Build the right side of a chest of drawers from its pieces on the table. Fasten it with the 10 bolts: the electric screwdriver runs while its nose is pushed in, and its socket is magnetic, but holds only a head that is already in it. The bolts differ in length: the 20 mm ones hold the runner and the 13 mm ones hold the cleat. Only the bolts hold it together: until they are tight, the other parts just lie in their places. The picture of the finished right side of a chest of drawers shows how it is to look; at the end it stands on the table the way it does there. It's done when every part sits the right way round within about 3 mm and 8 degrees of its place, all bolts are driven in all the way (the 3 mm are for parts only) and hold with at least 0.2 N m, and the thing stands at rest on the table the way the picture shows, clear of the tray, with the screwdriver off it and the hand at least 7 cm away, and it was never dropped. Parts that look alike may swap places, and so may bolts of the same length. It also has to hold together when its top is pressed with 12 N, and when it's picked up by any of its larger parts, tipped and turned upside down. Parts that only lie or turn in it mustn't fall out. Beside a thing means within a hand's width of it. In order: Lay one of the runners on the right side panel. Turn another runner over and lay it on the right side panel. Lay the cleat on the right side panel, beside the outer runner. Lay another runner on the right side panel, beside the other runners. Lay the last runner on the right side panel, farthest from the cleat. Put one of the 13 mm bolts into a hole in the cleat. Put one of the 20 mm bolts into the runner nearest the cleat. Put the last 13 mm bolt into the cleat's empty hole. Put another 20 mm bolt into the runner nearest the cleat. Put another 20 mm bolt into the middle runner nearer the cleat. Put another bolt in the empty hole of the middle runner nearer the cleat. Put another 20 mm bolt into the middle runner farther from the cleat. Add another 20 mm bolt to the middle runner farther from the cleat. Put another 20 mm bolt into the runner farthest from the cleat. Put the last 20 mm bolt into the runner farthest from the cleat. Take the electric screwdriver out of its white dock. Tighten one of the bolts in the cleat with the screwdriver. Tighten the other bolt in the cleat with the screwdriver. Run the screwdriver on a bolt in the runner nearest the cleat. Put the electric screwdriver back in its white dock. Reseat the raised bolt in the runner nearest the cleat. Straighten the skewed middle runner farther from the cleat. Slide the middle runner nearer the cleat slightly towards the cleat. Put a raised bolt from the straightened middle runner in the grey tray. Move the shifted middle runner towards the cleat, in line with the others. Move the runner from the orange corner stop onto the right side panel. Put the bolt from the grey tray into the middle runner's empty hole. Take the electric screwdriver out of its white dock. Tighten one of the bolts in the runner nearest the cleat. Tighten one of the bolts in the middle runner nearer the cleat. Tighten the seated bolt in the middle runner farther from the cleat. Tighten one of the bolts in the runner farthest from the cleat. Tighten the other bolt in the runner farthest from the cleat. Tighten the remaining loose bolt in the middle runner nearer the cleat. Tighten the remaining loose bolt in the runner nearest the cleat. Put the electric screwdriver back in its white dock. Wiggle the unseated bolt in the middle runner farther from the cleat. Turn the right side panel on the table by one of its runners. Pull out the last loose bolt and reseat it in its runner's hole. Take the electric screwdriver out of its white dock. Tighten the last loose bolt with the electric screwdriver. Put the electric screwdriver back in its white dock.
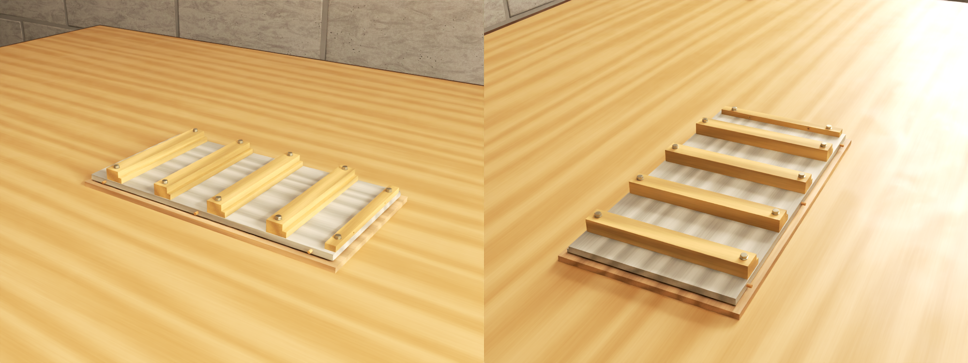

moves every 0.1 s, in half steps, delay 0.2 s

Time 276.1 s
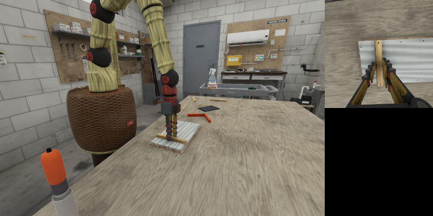C517 R506589412501600500548500588022e473422431

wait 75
R498498499500500500514
R498498499500500500513
hold
hold
hold
hold
R497496501
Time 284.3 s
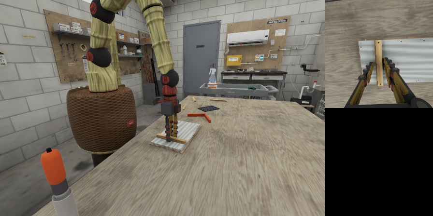C517 R506590412501600500548500588035e473422431

R497490501
R498482499
R498470499
R497460497500502500504
R496454483500506500500
R495454464500514500508
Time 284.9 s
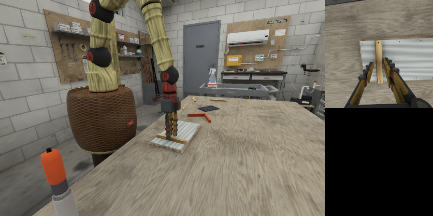C517 R505584412501600500548500588035e470418432

R491462441502522501500
R486470420502530501510
R483476406500538500500
R482478401500544500500
R484482406497552501500
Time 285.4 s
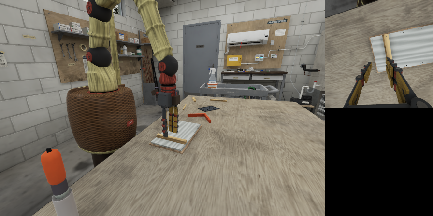C517 R503576398501600500564499577045e464414428

R484488413497562501500
R486494420499572502500
R489496423500582500500
R487498427497588501500
R487498429497590501500
